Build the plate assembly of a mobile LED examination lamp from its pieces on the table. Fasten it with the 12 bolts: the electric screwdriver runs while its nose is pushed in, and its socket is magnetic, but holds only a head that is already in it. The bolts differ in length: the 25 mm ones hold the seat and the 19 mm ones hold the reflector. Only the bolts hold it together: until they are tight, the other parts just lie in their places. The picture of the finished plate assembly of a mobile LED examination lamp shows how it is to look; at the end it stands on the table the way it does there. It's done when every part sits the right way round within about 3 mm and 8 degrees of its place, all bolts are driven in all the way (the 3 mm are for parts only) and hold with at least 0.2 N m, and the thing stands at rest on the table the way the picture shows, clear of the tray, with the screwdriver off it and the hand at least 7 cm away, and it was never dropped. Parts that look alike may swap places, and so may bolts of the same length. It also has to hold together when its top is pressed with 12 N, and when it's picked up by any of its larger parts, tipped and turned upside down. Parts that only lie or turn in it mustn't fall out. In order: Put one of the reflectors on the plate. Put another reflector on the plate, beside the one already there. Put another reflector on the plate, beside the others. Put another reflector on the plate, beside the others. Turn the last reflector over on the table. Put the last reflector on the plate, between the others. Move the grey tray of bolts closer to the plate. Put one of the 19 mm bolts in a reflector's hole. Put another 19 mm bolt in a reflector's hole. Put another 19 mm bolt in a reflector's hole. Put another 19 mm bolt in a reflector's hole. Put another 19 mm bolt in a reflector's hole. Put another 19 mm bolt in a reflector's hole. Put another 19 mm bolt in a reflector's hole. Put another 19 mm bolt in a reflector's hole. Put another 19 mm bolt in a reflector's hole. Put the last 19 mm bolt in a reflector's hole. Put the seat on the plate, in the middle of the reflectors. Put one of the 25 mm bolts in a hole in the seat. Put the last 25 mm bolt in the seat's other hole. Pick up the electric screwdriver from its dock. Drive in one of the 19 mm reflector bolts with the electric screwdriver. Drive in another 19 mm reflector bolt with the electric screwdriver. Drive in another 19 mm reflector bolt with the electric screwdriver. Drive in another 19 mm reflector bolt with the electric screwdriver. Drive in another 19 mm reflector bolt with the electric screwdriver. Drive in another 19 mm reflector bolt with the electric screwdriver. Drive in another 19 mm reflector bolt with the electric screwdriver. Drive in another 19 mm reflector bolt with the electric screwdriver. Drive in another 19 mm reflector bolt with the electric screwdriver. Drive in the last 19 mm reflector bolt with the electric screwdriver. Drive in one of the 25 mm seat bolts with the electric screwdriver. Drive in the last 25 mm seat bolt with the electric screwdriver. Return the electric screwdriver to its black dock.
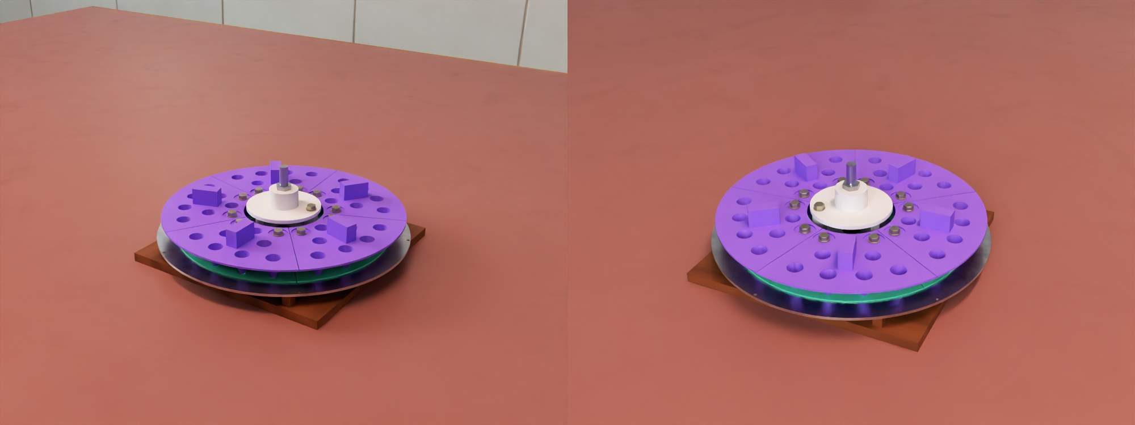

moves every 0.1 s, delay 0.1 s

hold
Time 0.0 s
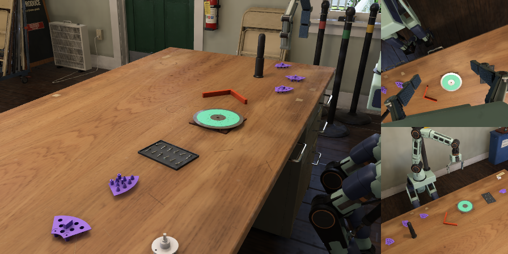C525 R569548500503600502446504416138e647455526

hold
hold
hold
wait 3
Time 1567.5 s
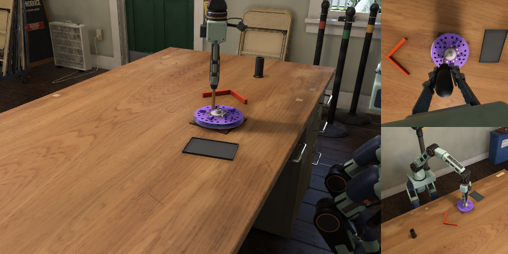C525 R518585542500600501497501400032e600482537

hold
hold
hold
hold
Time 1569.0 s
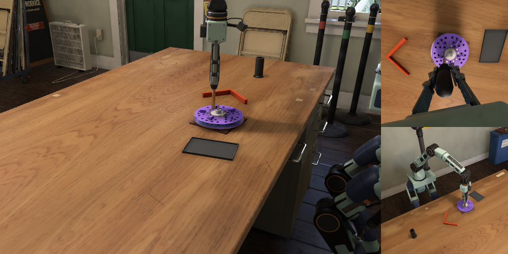C525 R518585542499600501497501400032e600482537

hold
hold
hold
hold
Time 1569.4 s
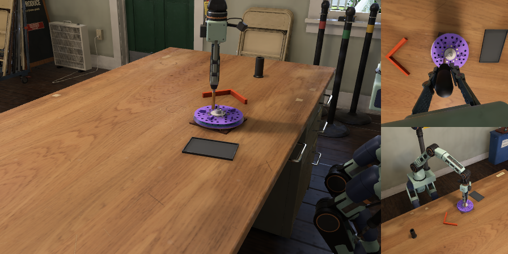C525 R518585542499600501497501400032e600482537

hold
hold
hold
hold
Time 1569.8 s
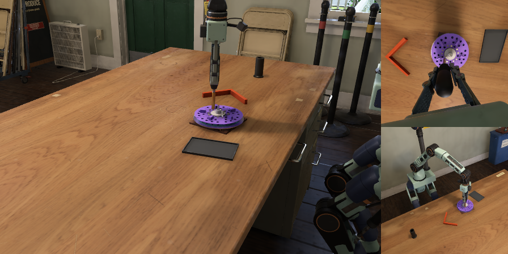C525 R518585542499600501497501400032e600482537

hold
hold
hold
hold
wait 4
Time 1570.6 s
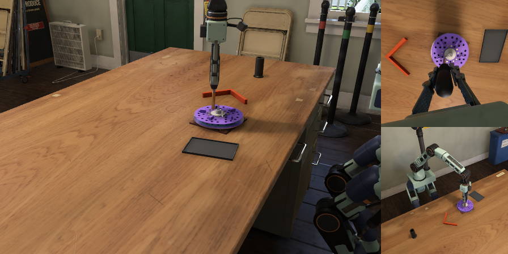C525 R518585542500600501497501400032e600482537

hold
hold
hold
hold
hold
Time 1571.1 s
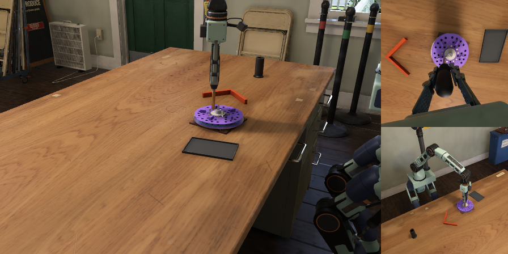C525 R518585542500600501497501400032e600482537

hold
hold
hold
hold
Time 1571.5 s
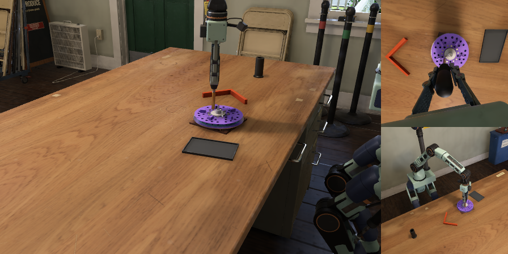C525 R518585542500600501497501400032e600482537

hold
hold
hold
hold
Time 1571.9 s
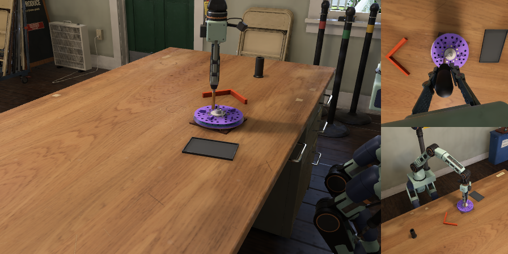C525 R518585542500600501497501400032e600482537

hold
hold
hold
hold
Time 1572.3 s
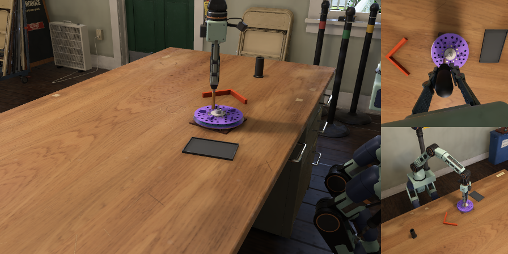C525 R518585542500600501497501400032e600482537

hold
hold
hold
hold
hold
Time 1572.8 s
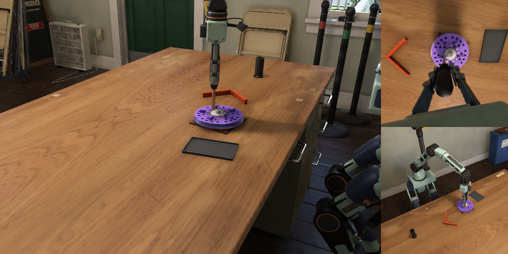C525 R518585542500600501497501400032e600482537

hold
hold
hold
hold
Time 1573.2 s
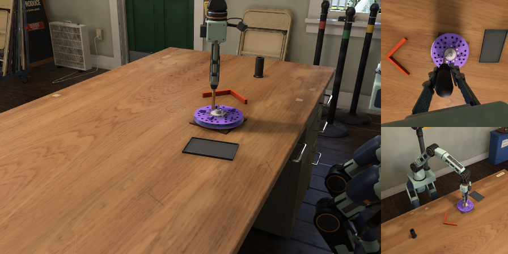C525 R518585542500600501497501400032e600482537

hold
hold
hold
hold
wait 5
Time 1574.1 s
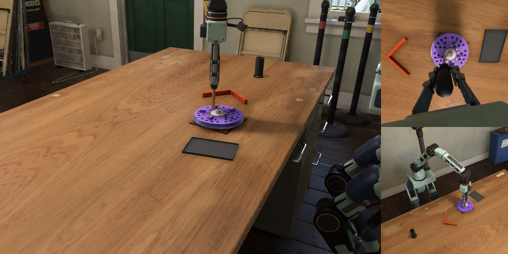C525 R518585542500600501497501400032e600482537

hold
hold
hold
hold
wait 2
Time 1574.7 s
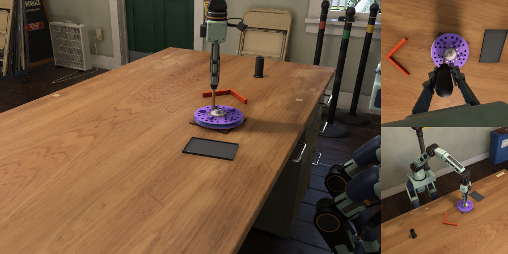C525 R518585542500600501497501400032e600482537

hold
hold
hold
hold
hold
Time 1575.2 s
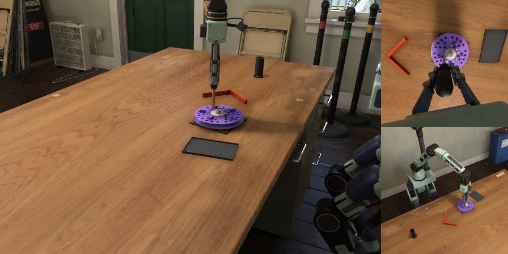C525 R518585542500600501497501400032e600482537

hold
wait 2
R500502500
R501503499
R500505499
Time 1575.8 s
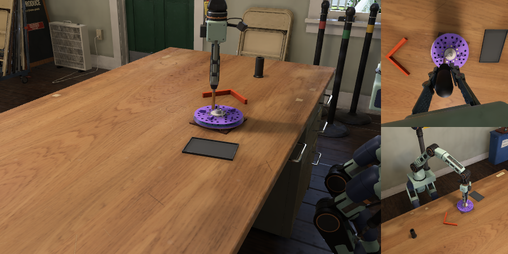C525 R519585542499600501497501400032e600482536

R500506500
hold
hold
hold
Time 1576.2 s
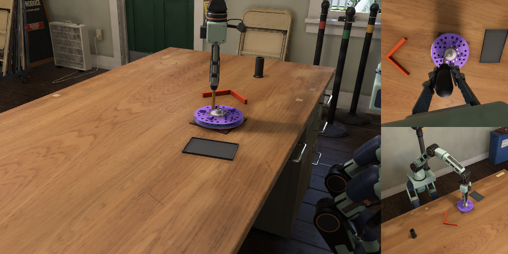C525 R518586542499600501497501400032e600482537

hold
hold
hold
R500505499
